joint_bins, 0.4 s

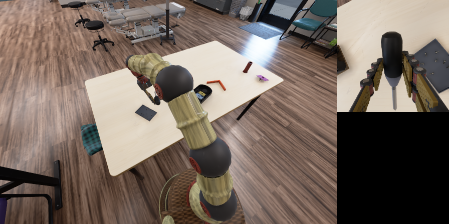R joints -24 31 17 67 -16 84 18, 629 188 158, -17 -37 -91, -22 92 -34, 36. Torso joints 71. Base. Camera 51 185 793, 58 -8 -81, -13 -99 0

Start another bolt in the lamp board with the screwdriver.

140 139 122 120 87 150 69 0 128 128 128 128
